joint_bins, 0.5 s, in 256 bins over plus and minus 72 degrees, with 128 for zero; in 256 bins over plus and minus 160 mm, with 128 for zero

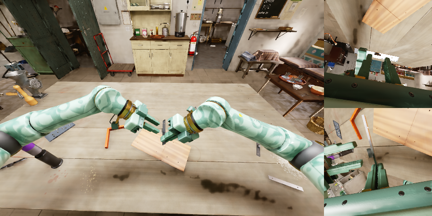R joints 64 36 -63 123 -123 78 53, 395 -2 956, -1 68 -74, 0 -74 -68, 3. L joints 73 44 -69 117 -105 67 -44, 435 33 980, 1 -73 -68, 100 1 0, 29. Torso joints 295. Base. Camera 166 2 1336, 73 2 -68, 2 -100 0

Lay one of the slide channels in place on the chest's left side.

127 127 128 127 127 127 128 0 128 128 128 128 128 128 128 66 128 128 128 128
